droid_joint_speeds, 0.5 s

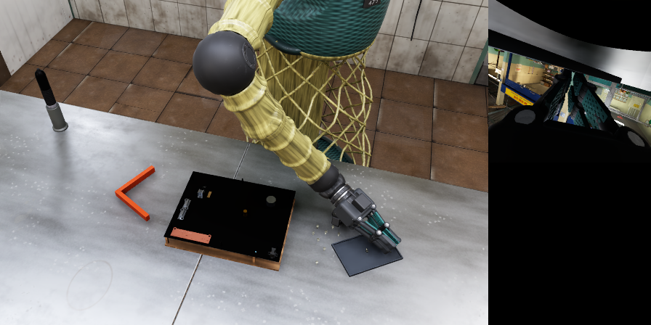R joints 99 45 21 118 141 -68 -36, 698 -275 793, 93 24 -28, -25 97 0, 7. Torso joints 696. Base. Camera 1094 -893 1762, -60 33 -73, 48 88 0

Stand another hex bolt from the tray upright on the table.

[0.05, 0.02, -0.01, 0.04, 0.01, 0.01, -0.02, 0.93, 0.000, 0.000, 0.000, 0.000]
